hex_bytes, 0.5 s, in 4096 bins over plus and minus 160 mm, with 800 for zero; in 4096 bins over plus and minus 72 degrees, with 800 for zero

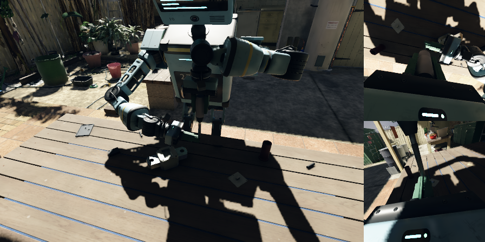R 42 520 643, 95 15 -27, -28 -1 -96, 3. L 53 378 640, -1 100 0, -96 -1 29, 33. Base. Camera 690, -2 55 83, 100 4 0

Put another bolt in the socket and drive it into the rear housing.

80E7FF7F2800800800F24800800800800800800CB3800800800
